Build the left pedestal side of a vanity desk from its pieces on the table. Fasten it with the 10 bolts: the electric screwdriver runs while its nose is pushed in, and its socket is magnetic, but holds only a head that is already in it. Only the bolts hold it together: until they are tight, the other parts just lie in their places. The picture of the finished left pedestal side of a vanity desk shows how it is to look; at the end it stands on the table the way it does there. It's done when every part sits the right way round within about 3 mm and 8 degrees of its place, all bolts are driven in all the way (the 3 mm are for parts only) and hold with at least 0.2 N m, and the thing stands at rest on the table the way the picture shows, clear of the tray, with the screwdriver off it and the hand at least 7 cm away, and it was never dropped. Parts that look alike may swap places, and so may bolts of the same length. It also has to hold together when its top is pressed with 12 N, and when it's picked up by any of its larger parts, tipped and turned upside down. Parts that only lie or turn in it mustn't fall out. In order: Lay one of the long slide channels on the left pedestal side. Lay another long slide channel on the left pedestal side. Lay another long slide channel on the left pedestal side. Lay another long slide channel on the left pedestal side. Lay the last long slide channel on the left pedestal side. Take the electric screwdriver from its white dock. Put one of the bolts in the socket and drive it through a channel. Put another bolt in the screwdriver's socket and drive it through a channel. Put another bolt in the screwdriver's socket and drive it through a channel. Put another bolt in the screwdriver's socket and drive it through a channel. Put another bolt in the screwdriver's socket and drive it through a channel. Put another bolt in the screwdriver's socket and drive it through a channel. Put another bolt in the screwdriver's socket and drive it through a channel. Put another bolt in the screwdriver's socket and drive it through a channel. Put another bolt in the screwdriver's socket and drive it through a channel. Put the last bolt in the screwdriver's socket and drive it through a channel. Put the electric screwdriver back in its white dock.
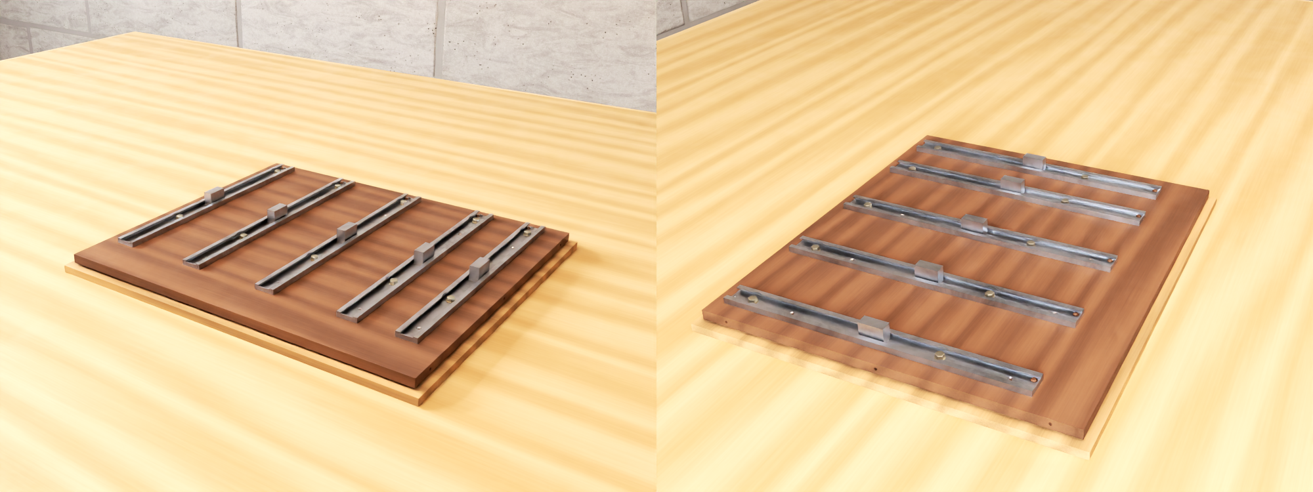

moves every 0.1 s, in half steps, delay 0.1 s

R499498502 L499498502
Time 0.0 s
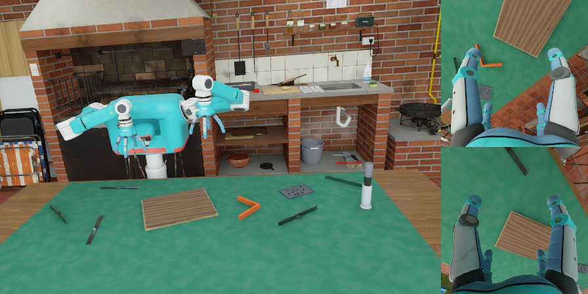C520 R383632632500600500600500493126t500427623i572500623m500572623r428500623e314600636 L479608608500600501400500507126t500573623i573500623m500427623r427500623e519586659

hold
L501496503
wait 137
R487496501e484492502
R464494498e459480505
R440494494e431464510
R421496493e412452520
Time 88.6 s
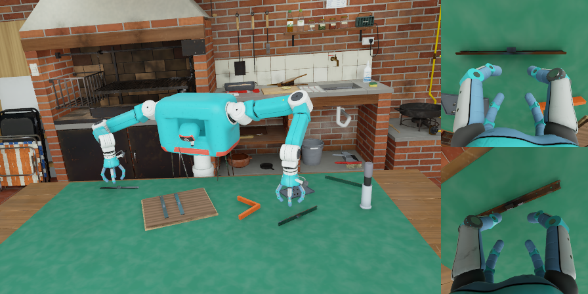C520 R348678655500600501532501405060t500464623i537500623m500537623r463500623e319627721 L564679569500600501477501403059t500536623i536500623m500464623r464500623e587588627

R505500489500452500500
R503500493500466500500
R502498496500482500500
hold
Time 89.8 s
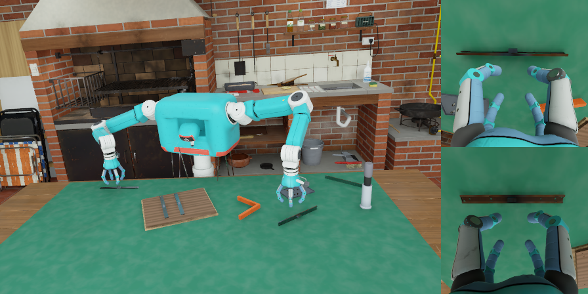C520 R348679652500600500561500421060t500464623i537500623m500537623r463500623e319627718 L565679569500600500477500403060t500537623i537500623m500463623r463500623e587588627

hold
hold
hold
hold
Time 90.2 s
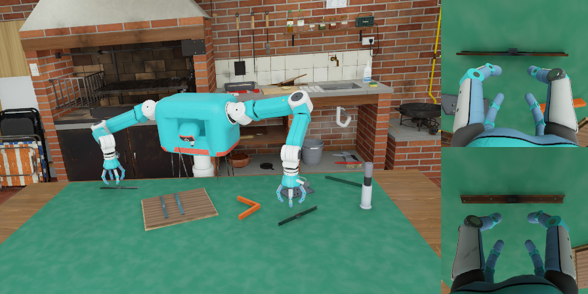C520 R348679652500600500561501421060t500464623i537500623m500537623r463500623e319627718 L565679569500600500477500403060t500537623i537500623m500463623r463500623e587588627

hold
hold
hold
hold
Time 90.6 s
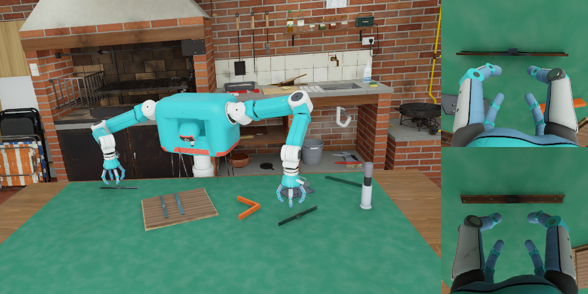C520 R348679652500600500561501421060t500464623i537500623m500537623r463500623e319627718 L565679569500600500477500403060t500537623i537500623m500463623r463500623e587588627

hold
hold
hold
hold
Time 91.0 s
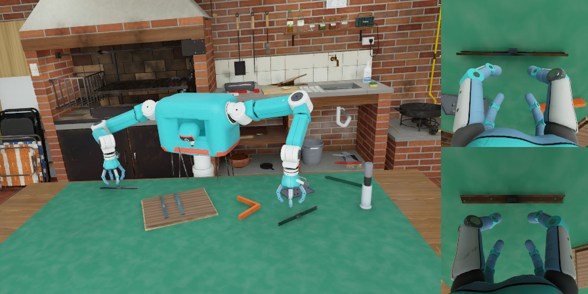C520 R348679652500600500561501421060t500464623i537500623m500537623r463500623e319627718 L565679569500600500477500403060t500537623i537500623m500463623r463500623e587588627

hold
hold
hold
hold
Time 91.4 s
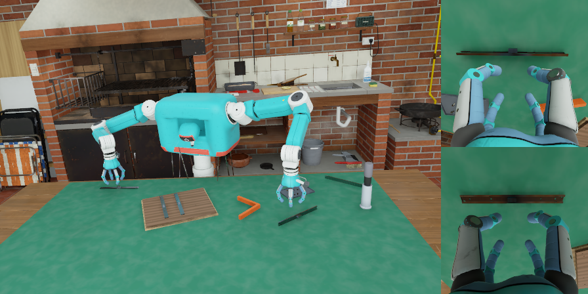C520 R348679652500600500561501421060t500464623i537500623m500537623r463500623e319627718 L565679569500600500477500403060t500537623i537500623m500463623r463500623e587588627

hold
hold
hold
hold
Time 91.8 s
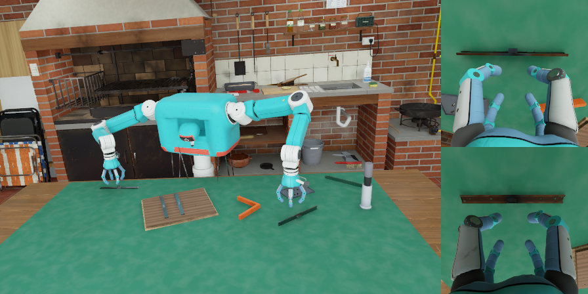C520 R348679652500600500561501421060t500464623i537500623m500537623r463500623e319627718 L565679569500600500477500403060t500537623i537500623m500463623r463500623e587588627

L502498501
L508506490
L517518479
L523530471
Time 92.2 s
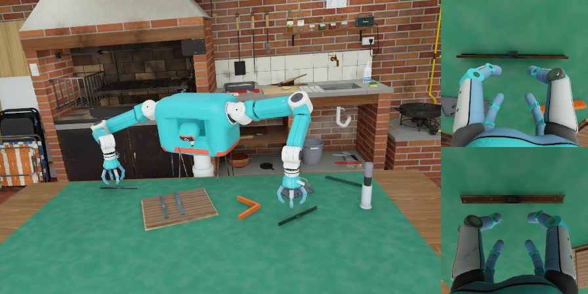C520 R348679652500600500561500421060t500464623i537500623m500537623r463500623e319627718 L566681568499600500477500403060t500537623i537500623m500463623r463500623e587589627

L525536467
L520534478
L511528489
L502518501
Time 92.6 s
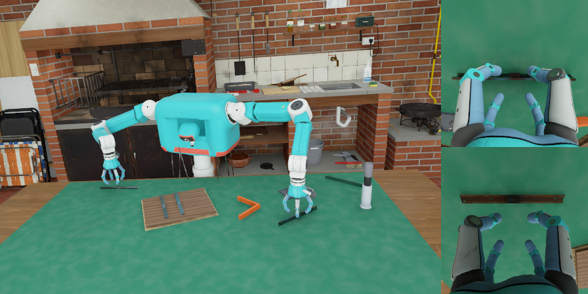C520 R348679652500600500561501421060t500464623i537500623m500537623r463500623e319627718 L570689562499600501477501403060t500537623i537500623m500463623r463500623e585596622

L497508507
L493500512
L490496513
L490494513
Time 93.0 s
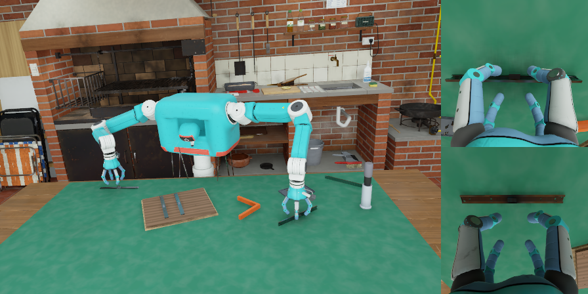C520 R348679652500600500561501421060t500464623i537500623m500537623r463500623e319627718 L569691563499600500477500403060t500537623i537500623m500463623r463500623e585598622

L494492510
L495492511
L495492511
L496492509
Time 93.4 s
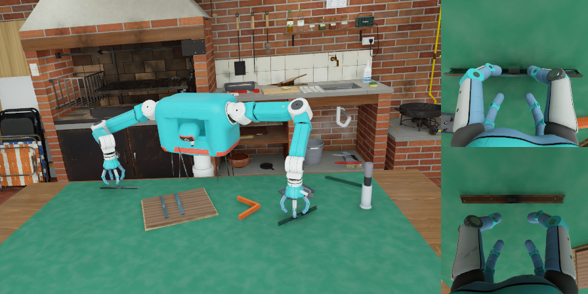C520 R348679652500600500561501421060t500464623i537500623m500537623r463500623e319627718 L568690566500600500477500403060t500537623i537500623m500463623r463500623e586596623

L498492506
hold
L499496502
hold
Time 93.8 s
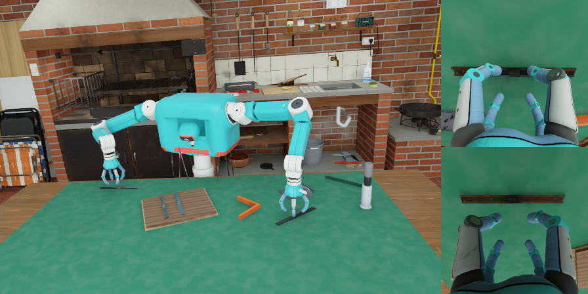C520 R348679652500600500561501421060t500464623i537500623m500537623r463500623e319627718 L567689567500600500477500403060t500537623i537500623m500463623r463500623e586595624

hold
hold
hold
hold
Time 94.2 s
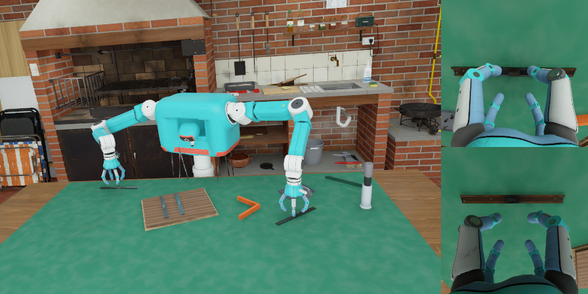C520 R348679652500600500561501421060t500464623i537500623m500537623r463500623e319627718 L567689567500600500477500403060t500537623i537500623m500463623r463500623e586595624

hold
hold
hold
hold
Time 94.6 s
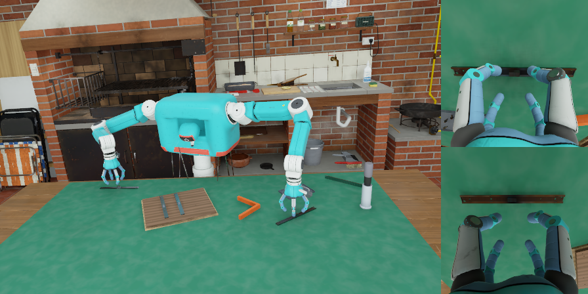C520 R348679652500600500561501421060t500464623i537500623m500537623r463500623e319627718 L567689567500600500477500403060t500537623i537500623m500463623r463500623e586595624

hold
hold
hold
hold
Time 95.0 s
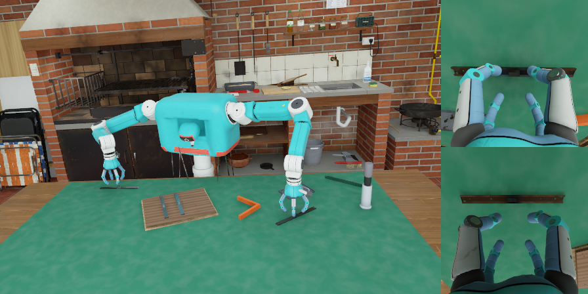C520 R348679652500600500561501421060t500464623i537500623m500537623r463500623e319627718 L567689567500600500477500403060t500537623i537500623m500463623r463500623e586595624

hold
hold
hold
hold
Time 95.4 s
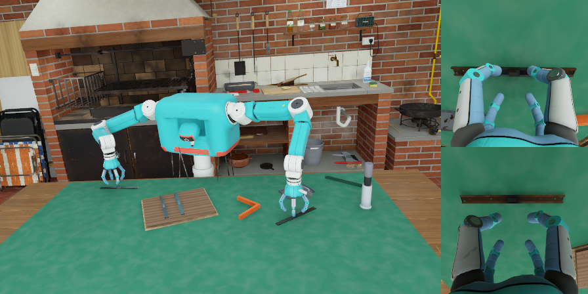C520 R348679652500600500561501421060t500464623i537500623m500537623r463500623e319627718 L567689567500600500477500403060t500537623i537500623m500463623r463500623e586595624

hold
hold
hold
hold
